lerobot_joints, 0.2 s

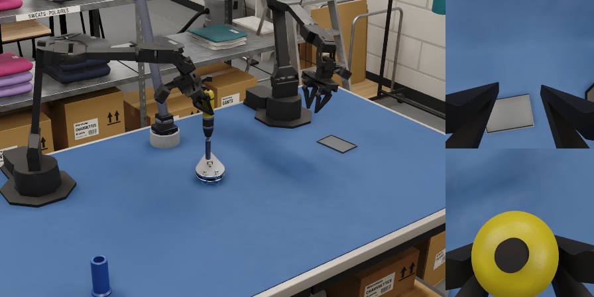R joints 65 10 83 0 57 0, 276 -8 220, 21 45 -87, 91 -42 0, 34. L joints 12 -18 124 11 72 -88, 306 382 146, -1 -18 -98, -99 11 -1, 40. Camera 1790 -1032 1016, -73 52 -45, 58 82 1
{"right_j1.pos": 65.0, "right_j2.pos": 9.8, "right_j3.pos": 83.4, "right_j4.pos": 0.1, "right_j5.pos": 57.1, "right_j6.pos": -0.1, "right_grip.pos": 51, "left_j1.pos": 11.7, "left_j2.pos": -17.8, "left_j3.pos": 124.3, "left_j4.pos": 10.6, "left_j5.pos": 72.0, "left_j6.pos": -88.0, "left_grip.pos": 61}

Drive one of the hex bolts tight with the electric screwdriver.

{"right_j1.pos": 65.1, "right_j2.pos": 10.0, "right_j3.pos": 83.8, "right_j4.pos": 0.0, "right_j5.pos": 56.3, "right_j6.pos": -0.1, "right_grip.pos": 44, "left_j1.pos": 11.7, "left_j2.pos": -17.8, "left_j3.pos": 124.3, "left_j4.pos": 10.6, "left_j5.pos": 72.0, "left_j6.pos": -88.0, "left_grip.pos": 61}
